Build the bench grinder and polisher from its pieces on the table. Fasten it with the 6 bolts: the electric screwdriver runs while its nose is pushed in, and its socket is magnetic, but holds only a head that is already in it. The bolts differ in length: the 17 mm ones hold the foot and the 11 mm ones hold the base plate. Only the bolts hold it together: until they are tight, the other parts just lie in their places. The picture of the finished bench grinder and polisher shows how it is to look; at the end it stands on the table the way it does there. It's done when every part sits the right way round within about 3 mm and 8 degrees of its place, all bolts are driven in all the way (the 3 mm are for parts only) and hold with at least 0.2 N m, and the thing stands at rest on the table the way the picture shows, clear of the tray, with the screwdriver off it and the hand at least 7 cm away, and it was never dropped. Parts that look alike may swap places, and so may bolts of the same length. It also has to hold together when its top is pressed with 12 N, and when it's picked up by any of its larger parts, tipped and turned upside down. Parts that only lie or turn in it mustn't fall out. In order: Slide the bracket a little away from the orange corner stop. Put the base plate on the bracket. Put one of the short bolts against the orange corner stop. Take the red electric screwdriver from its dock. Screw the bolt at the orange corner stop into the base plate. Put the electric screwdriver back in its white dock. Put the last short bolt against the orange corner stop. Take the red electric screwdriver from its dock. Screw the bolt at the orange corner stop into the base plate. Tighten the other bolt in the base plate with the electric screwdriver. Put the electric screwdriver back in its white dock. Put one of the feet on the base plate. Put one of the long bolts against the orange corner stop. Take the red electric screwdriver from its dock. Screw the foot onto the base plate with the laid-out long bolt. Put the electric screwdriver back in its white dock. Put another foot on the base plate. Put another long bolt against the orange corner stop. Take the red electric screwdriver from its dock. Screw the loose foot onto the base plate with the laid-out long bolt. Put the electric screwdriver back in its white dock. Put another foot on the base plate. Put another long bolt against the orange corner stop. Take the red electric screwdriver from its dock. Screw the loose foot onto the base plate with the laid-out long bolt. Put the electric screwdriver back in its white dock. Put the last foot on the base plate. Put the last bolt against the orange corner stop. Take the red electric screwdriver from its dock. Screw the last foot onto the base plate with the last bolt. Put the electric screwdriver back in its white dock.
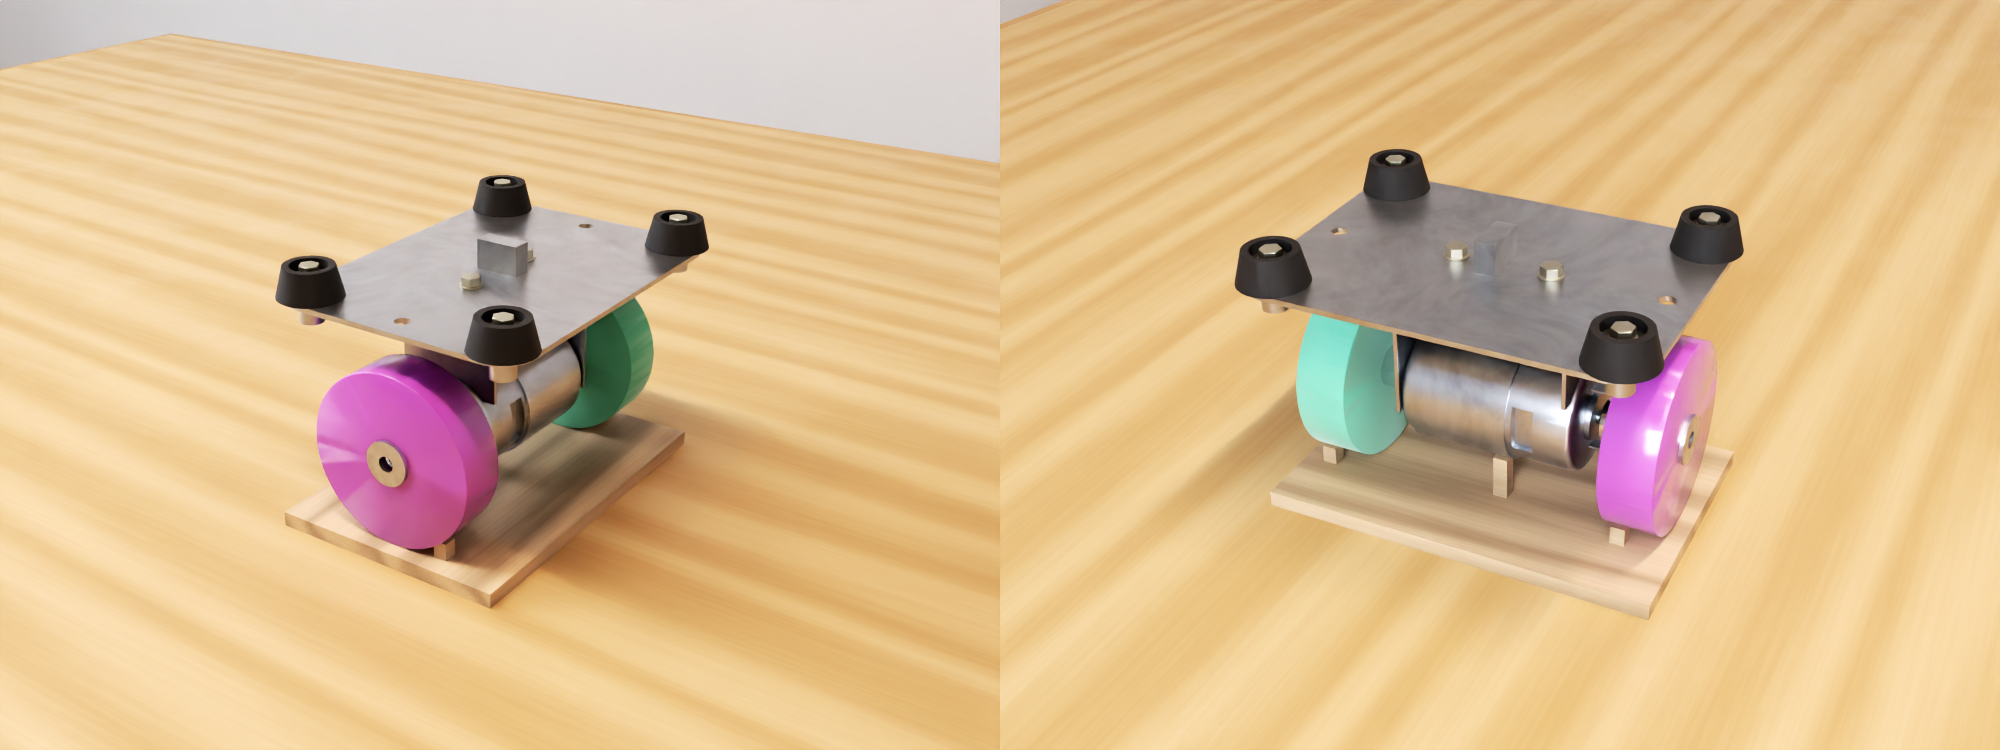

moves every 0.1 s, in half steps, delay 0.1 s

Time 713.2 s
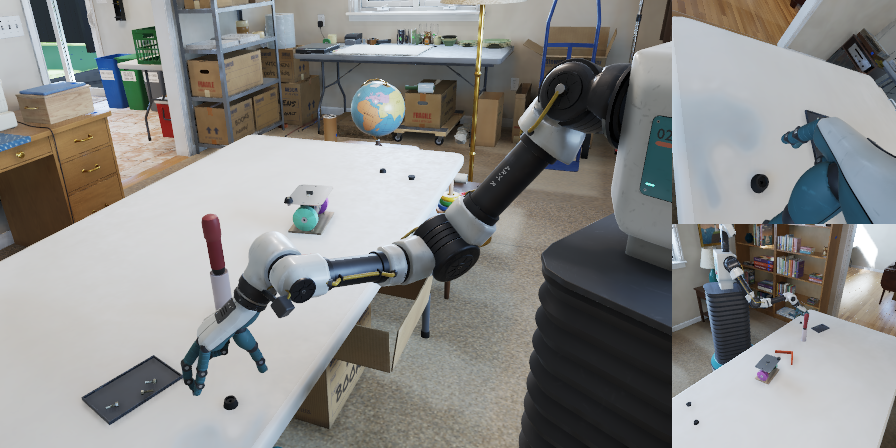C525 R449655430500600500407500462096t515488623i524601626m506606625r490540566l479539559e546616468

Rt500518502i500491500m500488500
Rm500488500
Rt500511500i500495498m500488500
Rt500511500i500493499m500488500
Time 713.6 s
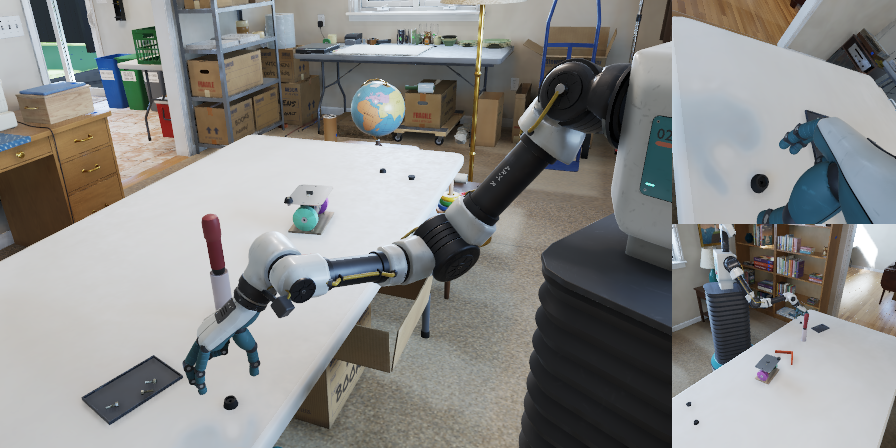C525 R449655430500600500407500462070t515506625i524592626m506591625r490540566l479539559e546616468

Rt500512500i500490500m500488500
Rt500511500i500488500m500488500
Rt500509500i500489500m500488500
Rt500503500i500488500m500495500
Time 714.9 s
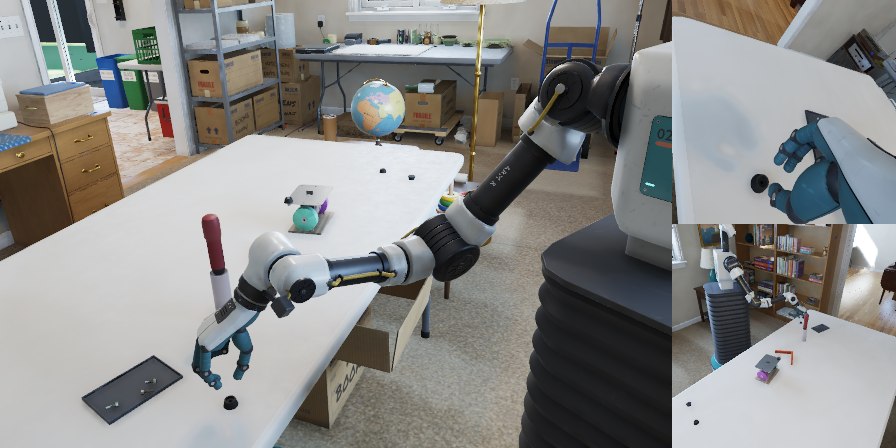C525 R449655430500600500407500462027t515526624i523569625m506569625r490540565l479539559e546616468

hold
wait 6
R502498498
R502504498
R502514498
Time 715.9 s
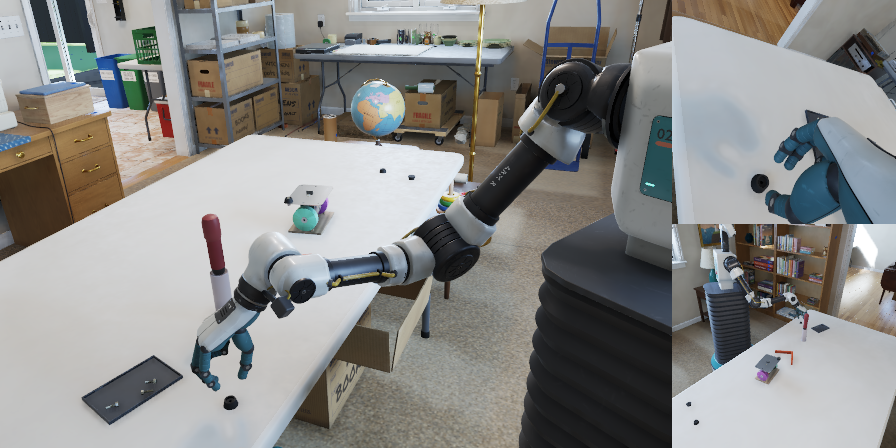C525 R449656429500600500407500462031t515524624i524570625m506570625r490540566l479539559e546616467

R500526498500500502500
R501530496
R503530496
R502526498
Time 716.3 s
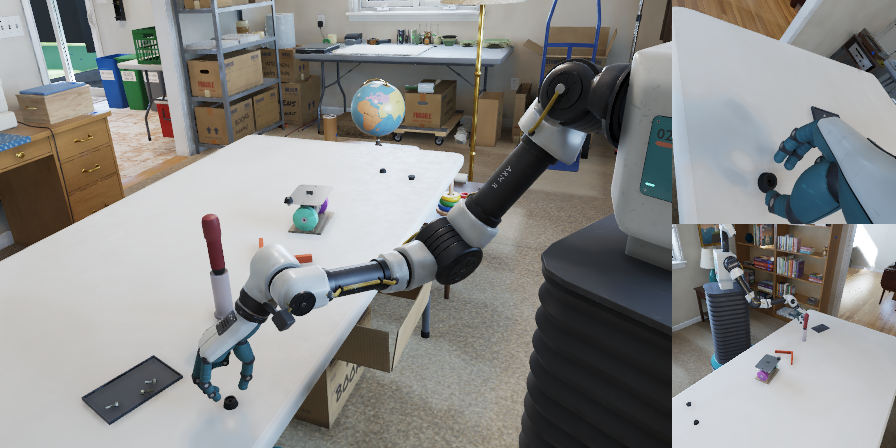C525 R449662429499600500407499462031t515524624i524570625m506570625r490540566l479539559e547617466

R502522500
R502514498
R502508498
R502502500
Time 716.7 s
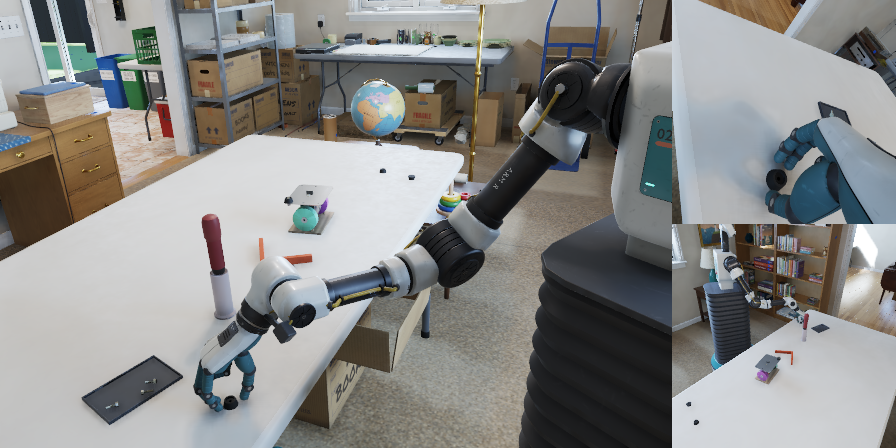C525 R449666429499600500407499462031t515524624i524570625m506570625r490540566l479539559e548618464

hold
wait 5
Rt500503500i500498500m500498500
Rt500509500i500491500m500491500
Rt501505499i500498499m500498499
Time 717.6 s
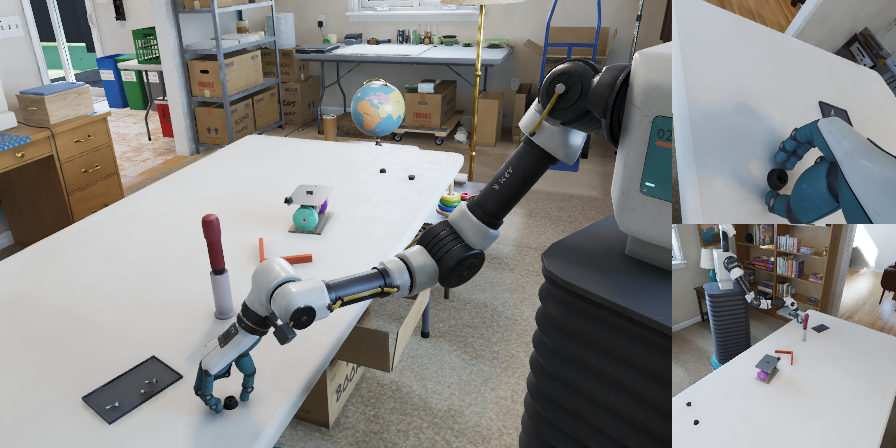C525 R449667429499600500407499462028t515526624i524568625m506568625r490540566l479539559e548618464

Rt501509498i499496499m500496499r500500497l501500497
Rt501508498i499497499m500497499
Rr500500497
Rm500496499r500500497l500500498
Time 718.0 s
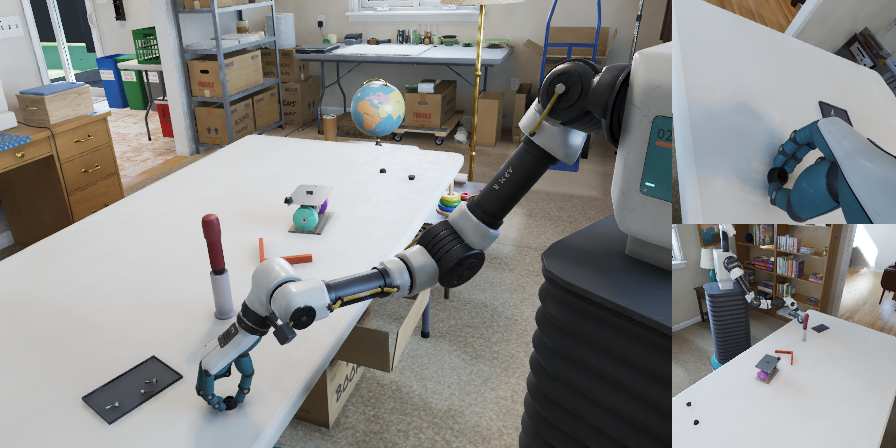C525 R449667429499600500407499462016t516533623i523563625m506564625r491540563l479539557e547618464

Rl500500498
Rr499500497l500501498
Ri500498500r499500497l500501498
Rt500506499l500501498
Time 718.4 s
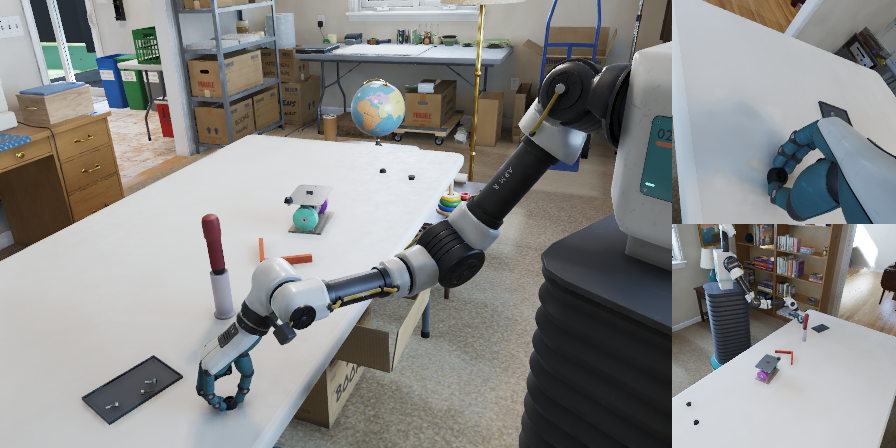C525 R449667429499600500407499462015t516533624i523563625m506564625r490540560l479540554e547618464

Rr500501498l500501498
Rm500496499r500501498l500501498
Rt500507498i500497499m500495499
Rr500501499l500501499
Rr500502499
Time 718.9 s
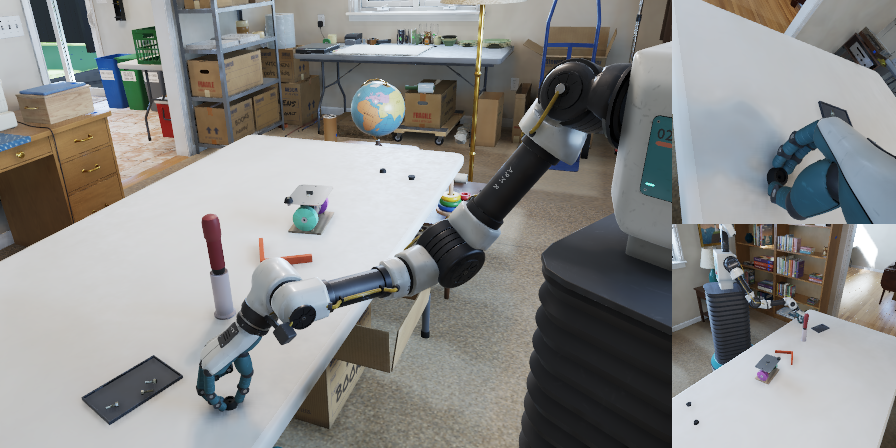C525 R449666429499600500407499462015t516533624i524563625m507564625r490541557l478541551e547618464

hold
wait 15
Rm499495498
hold
hold
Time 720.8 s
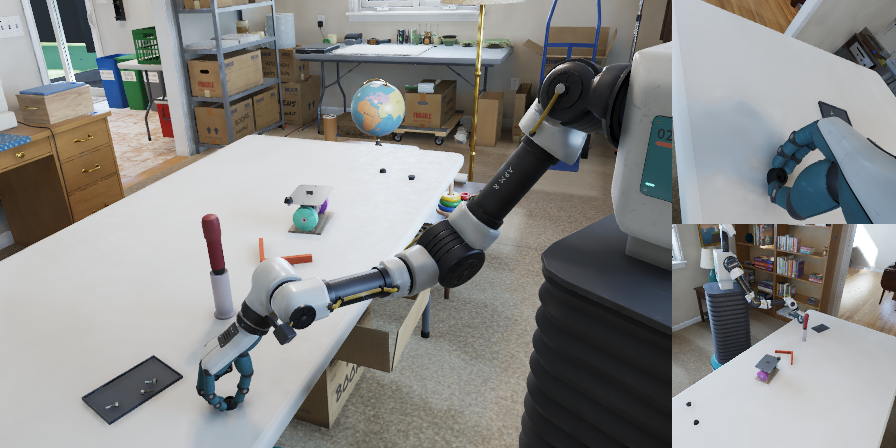C525 R449667429499600500407499462015t516533624i524562625m506564625r490543556l478542551e547618464

Rm500495498
hold
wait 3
R502492498
R502486498
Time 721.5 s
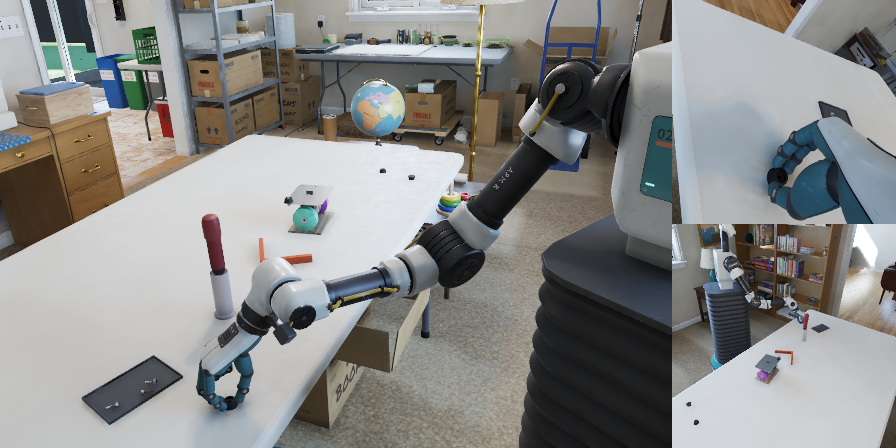C525 R449667429499600500407499462015t516533624i524562625m506563625r490543556l478542551e547618464

R502480498
R502474500
R500468502
R494460507500502502500
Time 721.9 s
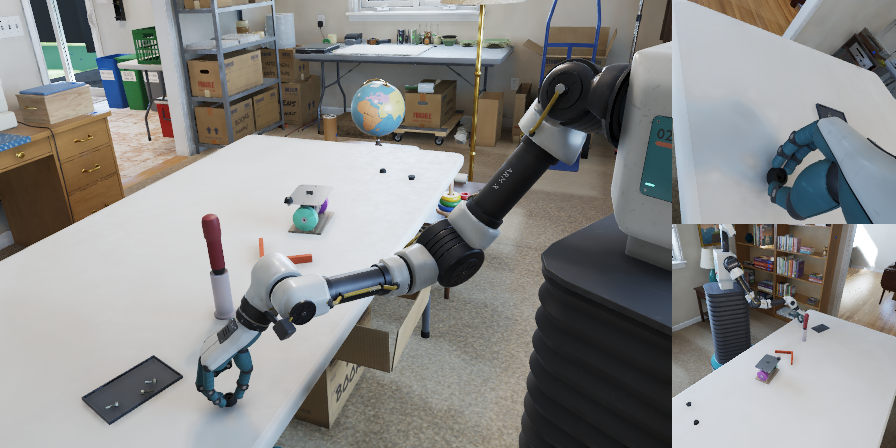C525 R449663429499600500407499462014t516533624i524562625m506563625r490543556l478542551e547617466

R487450514500504502500
R477440524500506502500
R469430532499510504500
R465424542501512506500
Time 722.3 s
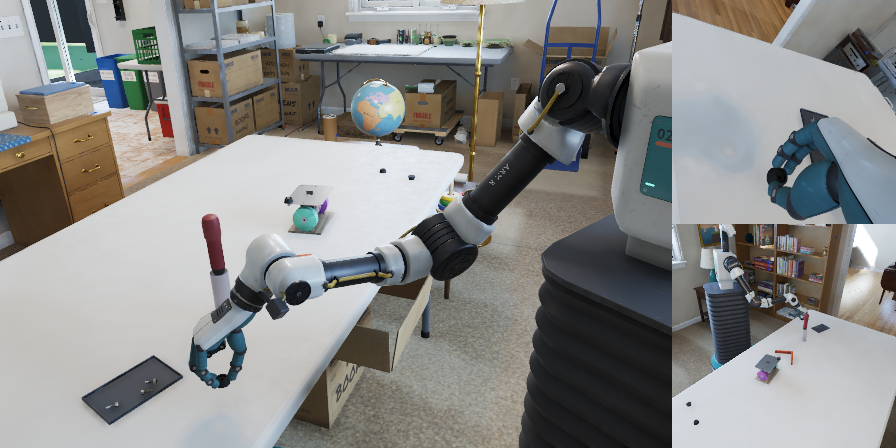C525 R445652433498600500406498466014t516533624i524562625m506563625r490543556l478542551e543614469

R465422550501514504500
R466422558501514504500
R465422562501516504500
R468424567502518502500
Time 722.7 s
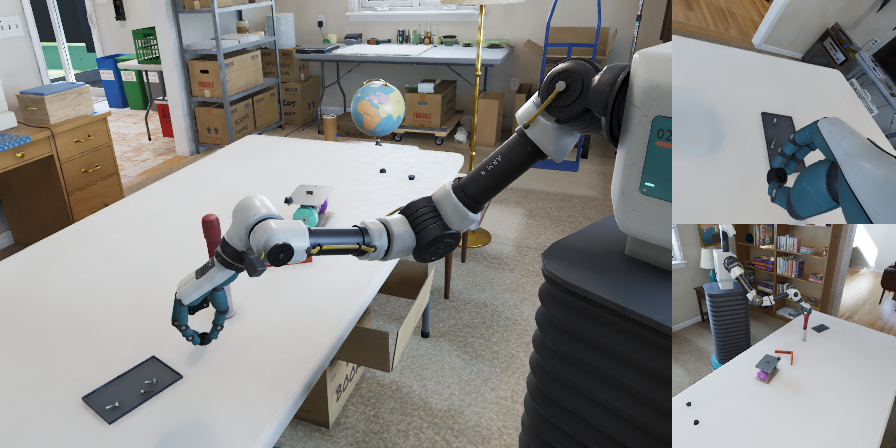C525 R437637444494600501403495475014t516533624i524562625m506563625r490543556l478542551e536607476

R472426568500518502500
R477430573500520500500
R481432576500522500500i499498500
R484434580502522500500
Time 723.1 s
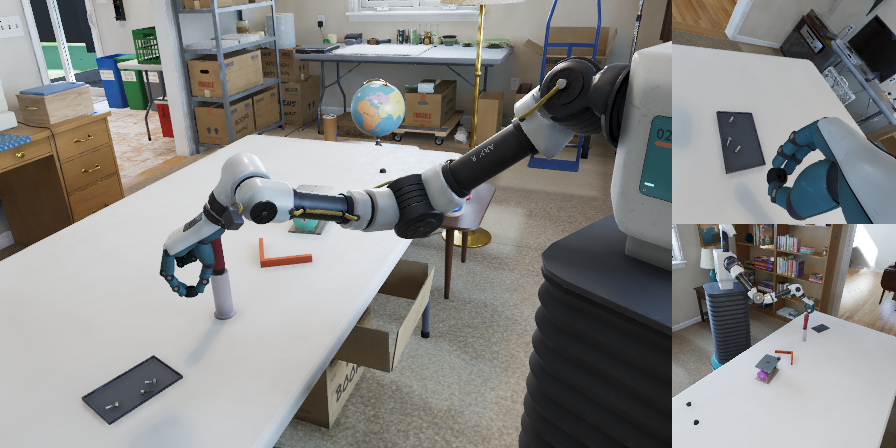C525 R431623459494600501401494489014t516533624i524562625m506563625r490543556l478542551e531598484

R488438581502522498500
R491438586500524498500
R495440587498524498500
R501442588498526498500
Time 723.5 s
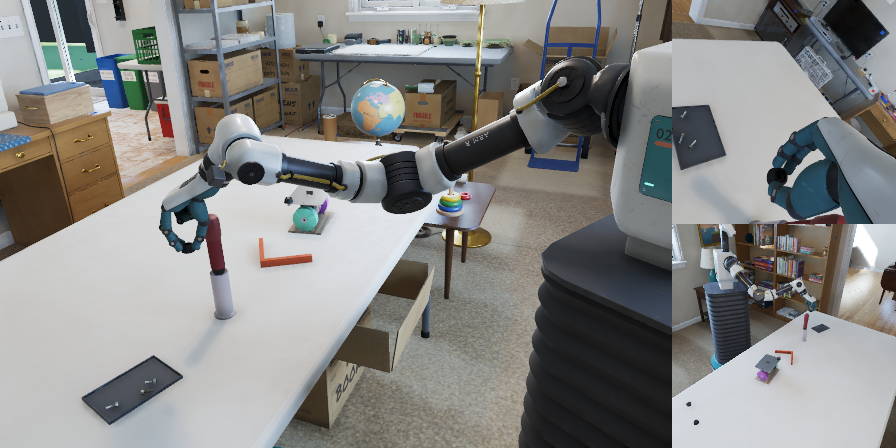C525 R427610477495600503400495506014t516533624i523563625m506563625r490543556l478542551e528589492

R502442588498526498500t499507498
R506446589498526498500
R509448587498526498500
R512454580498524498500
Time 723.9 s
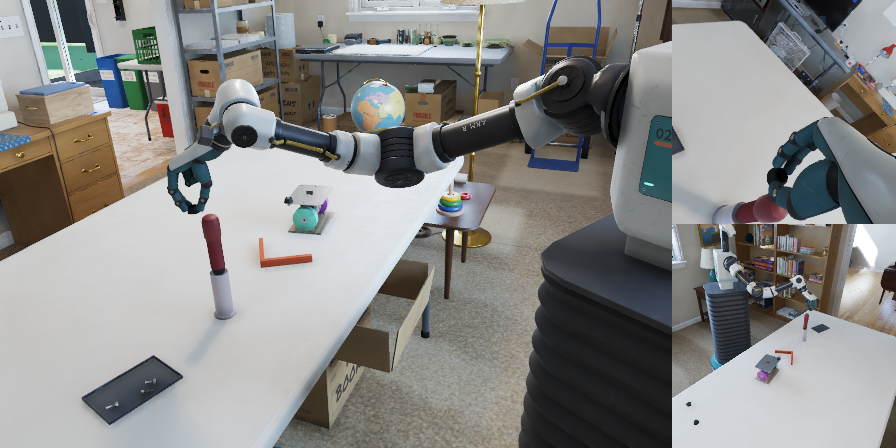C525 R428599496498600502403497525014t515534624i523562625m506563625r490543556l478542551e528580499

R513460568498520498500
R512470551498516498500
R510478533500510498500
R507488516500506500500
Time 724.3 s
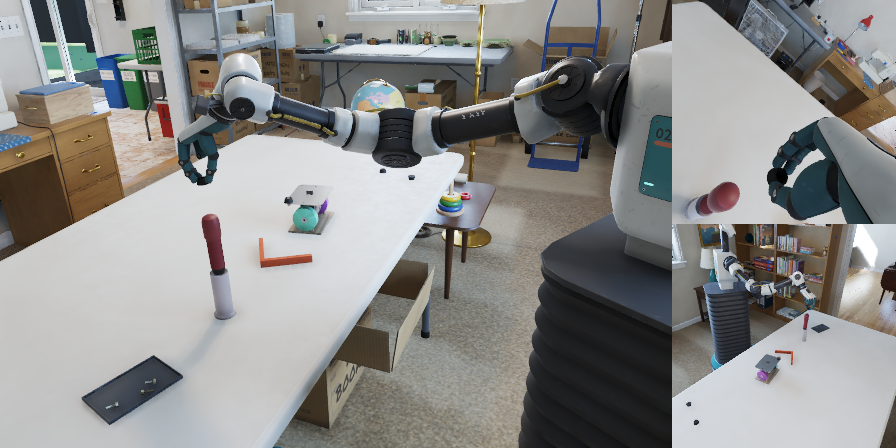C525 R429592509500600500408500538014t515534624i523562625m506563625r490543556l478542551e528574503

hold
R504496499t500507498
hold
hold
hold
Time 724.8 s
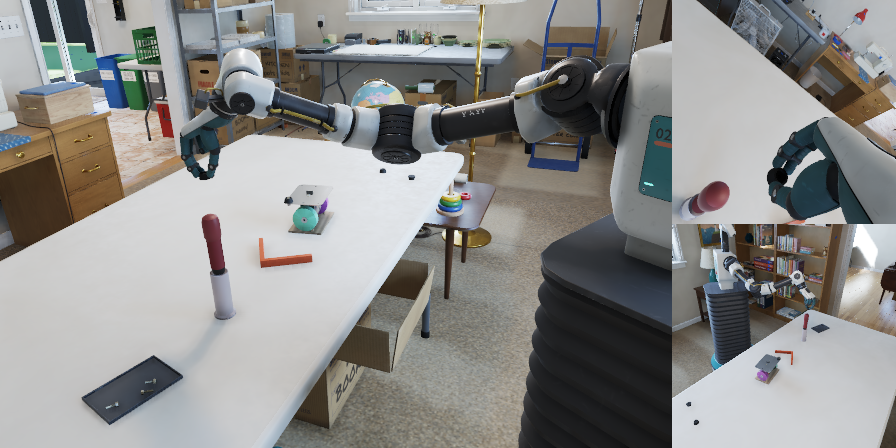C525 R430592510499600500408499540014t515534624i523562625m506563625r490543556l478542551e528574504

Ri500497499 B501497495
B503491484
B506482469
B508474456
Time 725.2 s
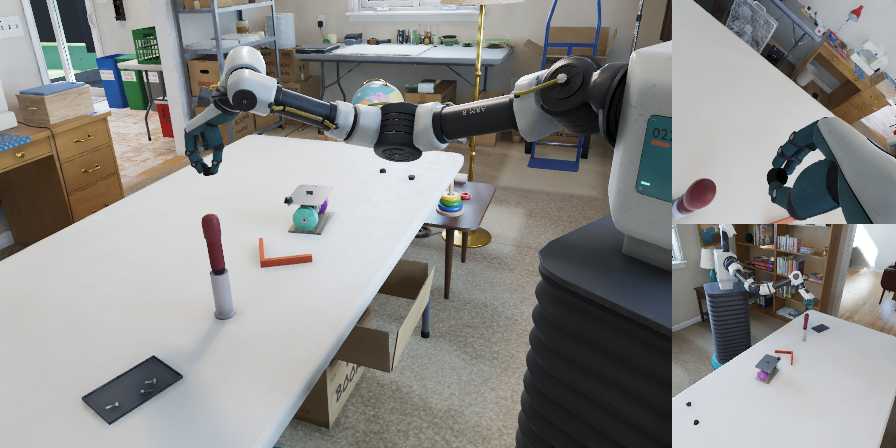C525 R431591522499600501410499544014t515534624i523562625m506563625r490543556l478542551e528574511

B509467445
B511461436
B512458430
B512457427
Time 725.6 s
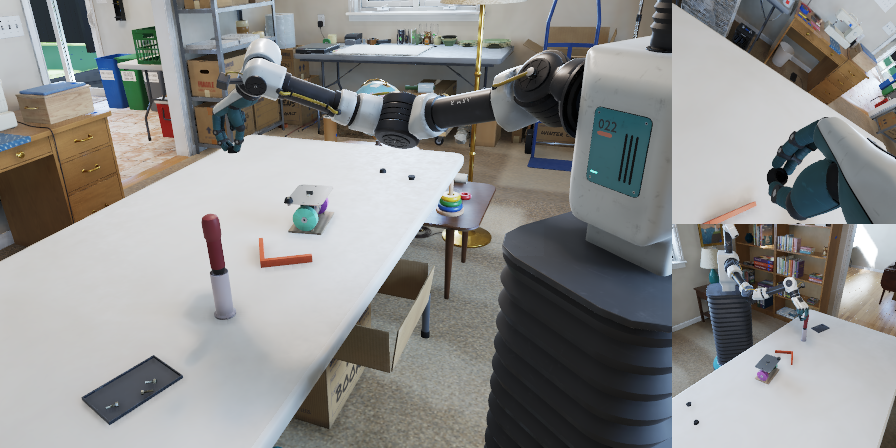C525 R439592567500600500420500560014t515534624i523562625m506563625r490543556l478542551e533574537

B511458428
R507492495500500500500 B510460433
Rt501507498 B510463438
B509470448
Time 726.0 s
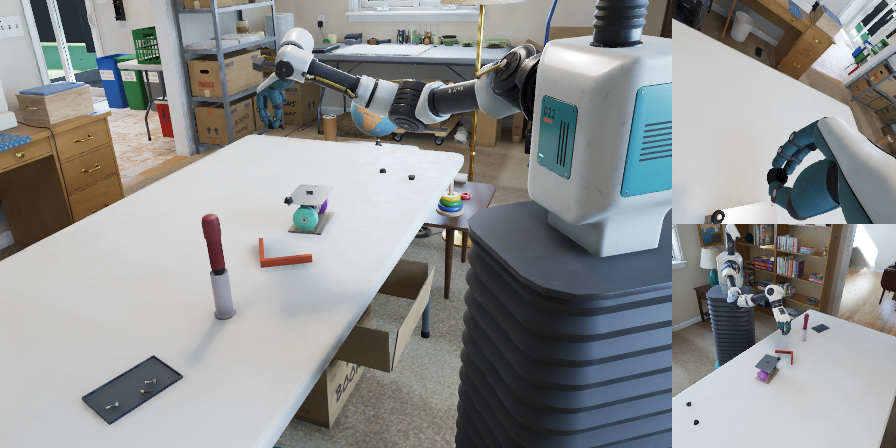C525 R458592613500600500434500575014t515534624i523562625m506563625r490543556l478542551e544574565

B507477461
B504486476
Rt500507498 B502494489
hold
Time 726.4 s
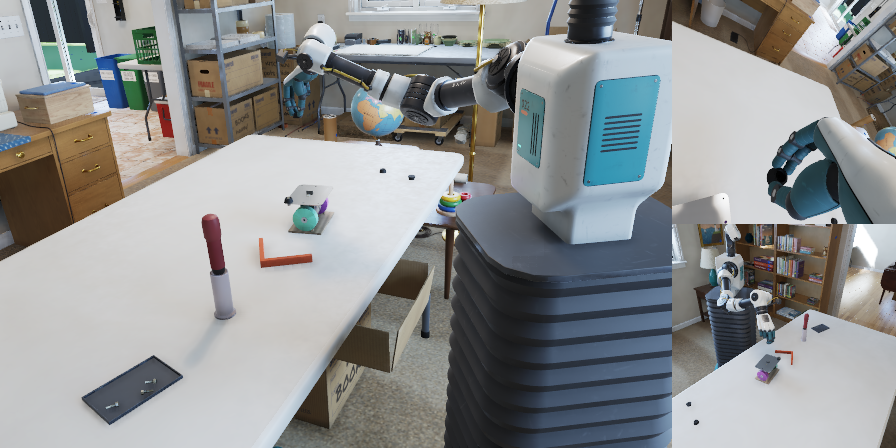C525 R468592631500600500440500580014t516534624i523562625m506563625r490543556l478542551e550574576

hold
hold
hold
hold
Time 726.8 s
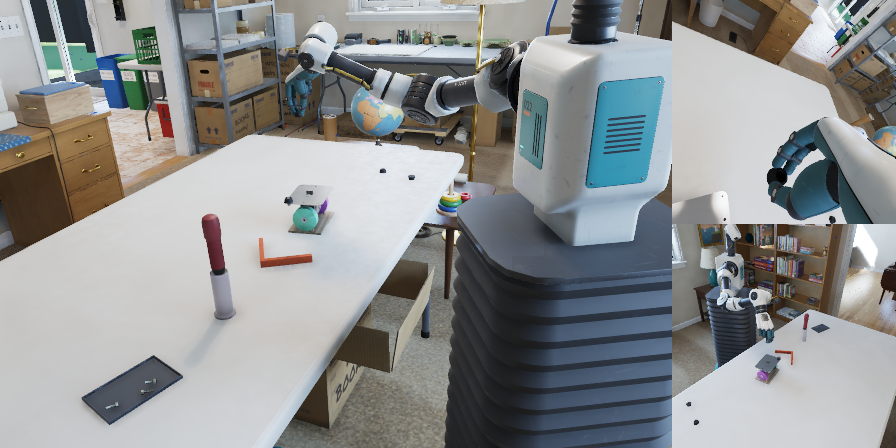C525 R468592630500600500440500580014t516534624i523562625m506563625r490543556l478542551e550574575

hold
hold
hold
hold
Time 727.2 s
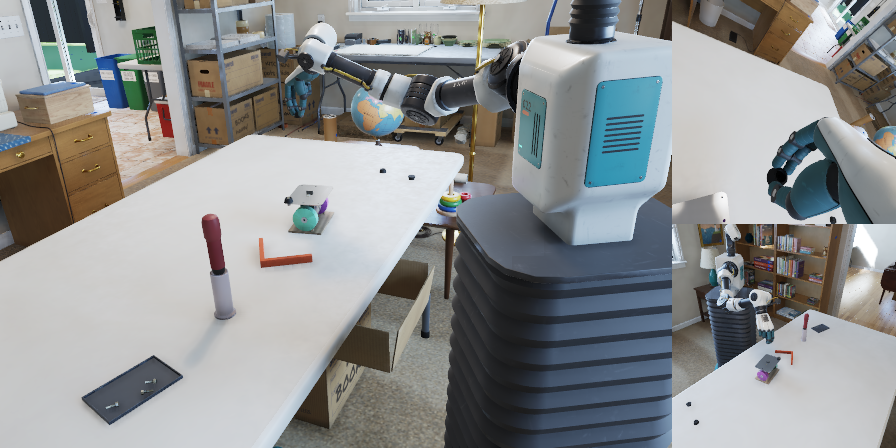C525 R468592630500600500440500580014t516534624i523562625m506563625r490543556l478542551e550574575

hold
hold
R503500496
R501510496
R496522497
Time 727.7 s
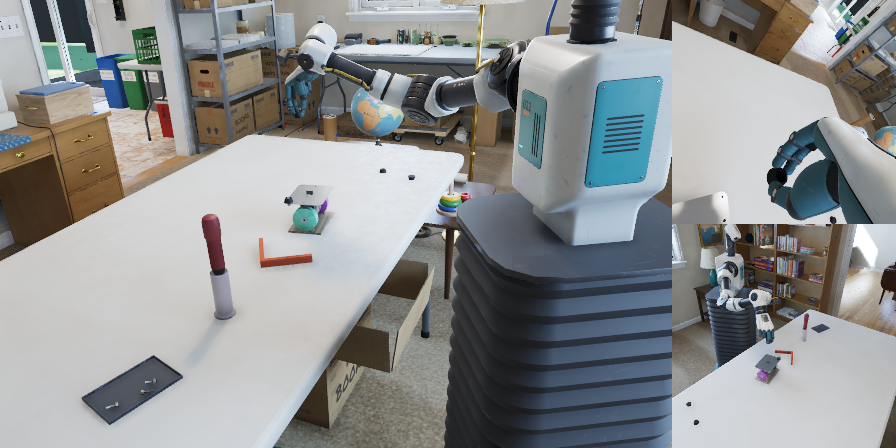C525 R468593630500600500440500580014t516534624i523562625m506563625r490543556l478542551e550574575

R493542496
R491560496
R493582496
R495592497
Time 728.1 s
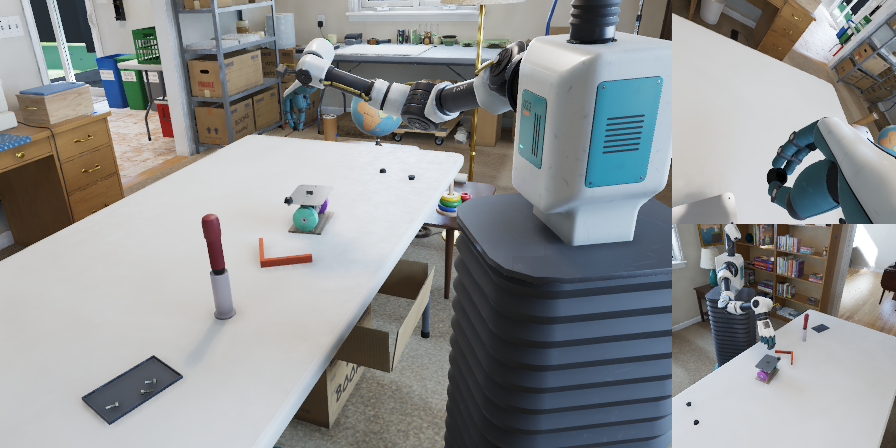C525 R466606630500600500440500580014t516534624i523562625m506563625r490543556l478542551e550579573

R499598496
R504596493
R508592491
R510580492
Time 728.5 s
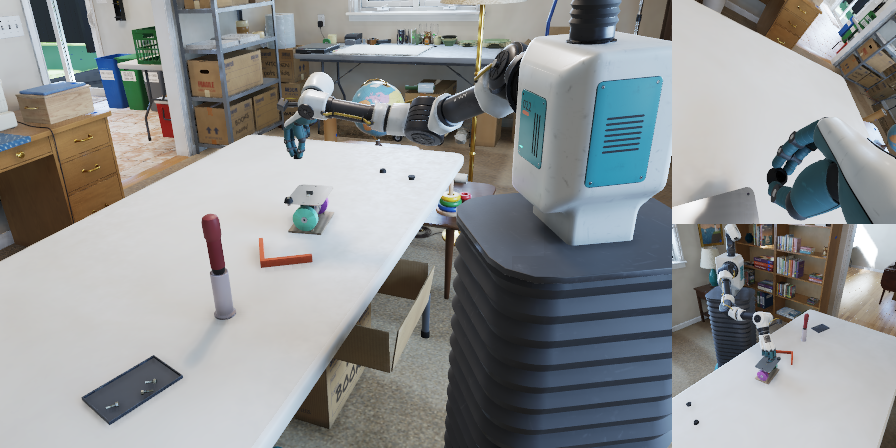C525 R466627629500600500440500580014t516534624i523562625m506563625r490543556l478542551e551587570

R509568494
R509554494
R507538495502500500500
R505524497
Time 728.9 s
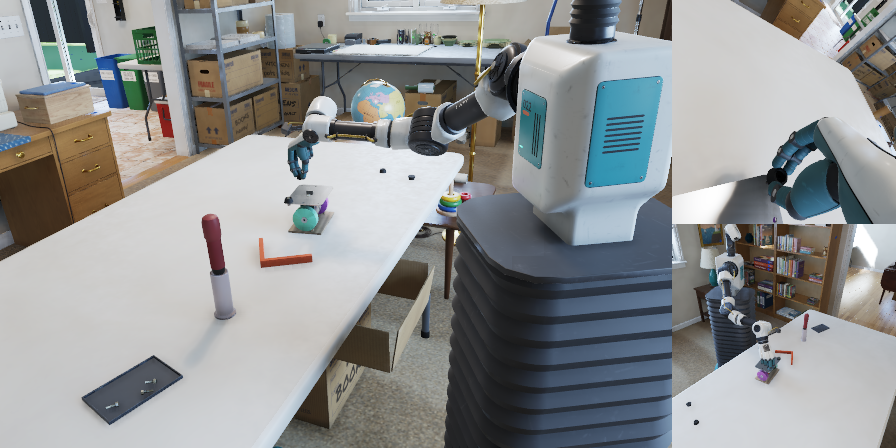C525 R467640628500600500440500580014t516534624i523562625m506563625r490543556l478542551e552592567

R502512498
R502506498
hold
hold
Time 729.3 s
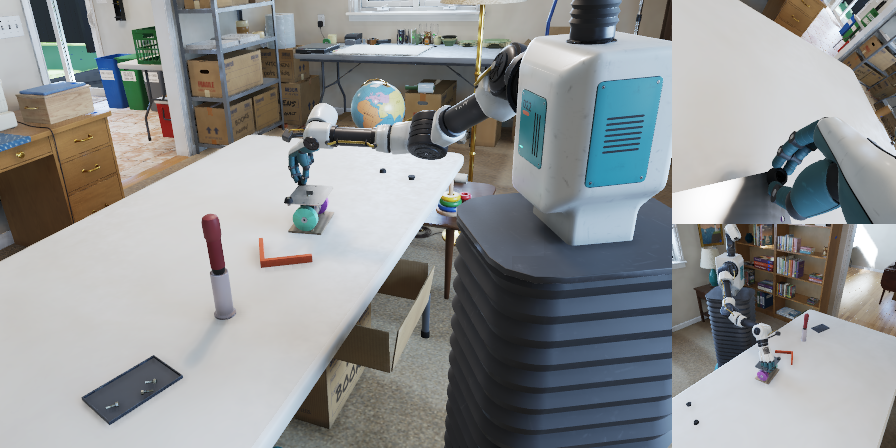C525 R467642629500600501440499580014t516534624i523562625m506563625r490543556l478542551e552593566

hold
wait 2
Ri499497499m500496499
Rt499507498
hold
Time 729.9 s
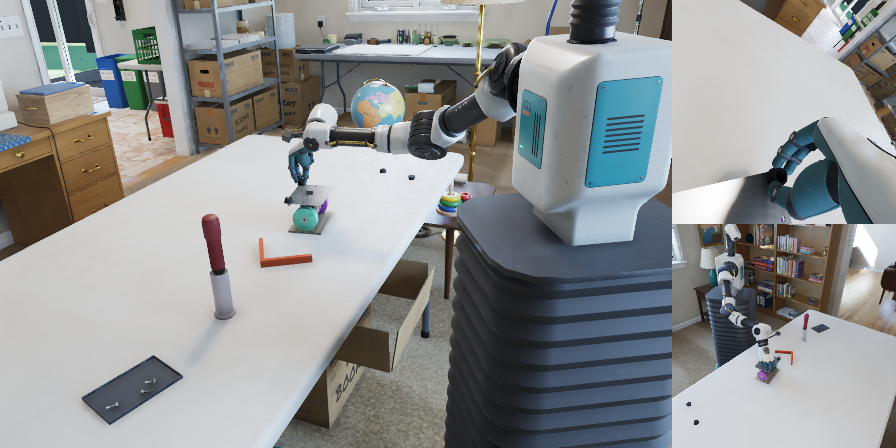C525 R467642629500600501440499580014t515534624i523562625m506563625r490543556l478542551e552593566

hold
Rt500507498
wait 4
Rt501507498
hold
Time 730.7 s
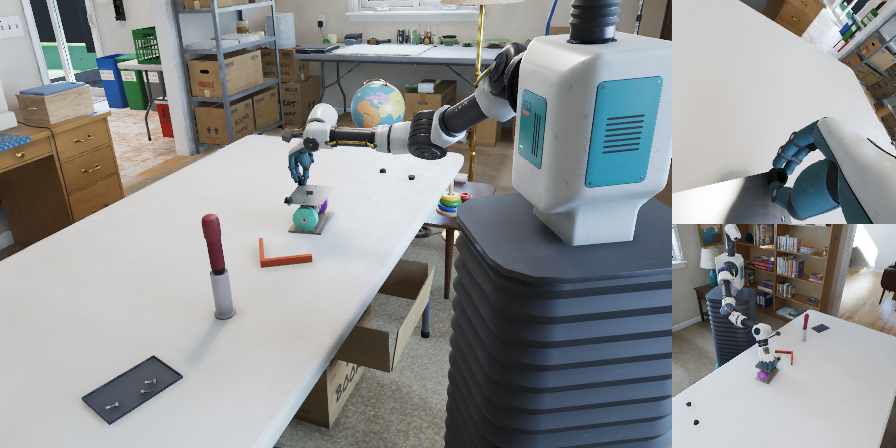C525 R467642629500600501440499580014t515534624i523562625m506563625r490543556l478542551e552593566

hold
hold
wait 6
R504498499
R504500499
